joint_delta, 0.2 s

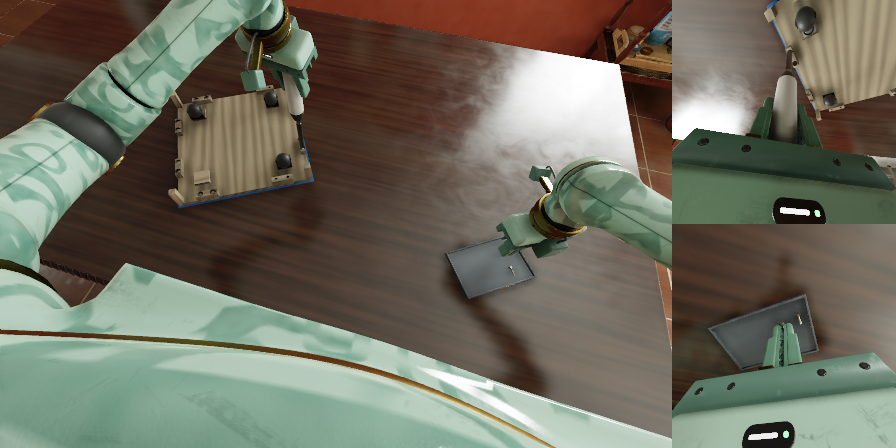R joints 58 50 -73 107 93 -100 -122, 429 -244 791, 0 0 -100, 46 -89 0, 3. L joints 58 35 -40 101 94 -125 75, 562 228 947, 31 -6 -95, 17 98 0, 30. Torso joints 307. Base. Camera 138 18 1321, 42 13 -90, 29 -96 0

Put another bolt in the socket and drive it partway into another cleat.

R500501500501500500501503 L489493515502497488500470
